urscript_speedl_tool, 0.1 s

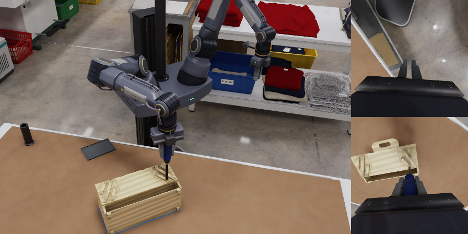R -16 888 915, 0 100 0, 95 0 32, 30. L 418 874 1445, -1 100 0, 67 1 74, 11. Base. Camera 1186, 1 62 79, 100 -2 0

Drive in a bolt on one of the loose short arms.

speedl(in_tool([0.000, 0.000, 0.000, 0.00, 0.00, 0.00]), a=5) # right
rq_move(254) # right
speedl(in_tool([0.000, 0.000, 0.000, 0.00, 0.00, 0.00]), a=5) # left
rq_move(229) # left
set_base([0.000, 0.000, 0.00])
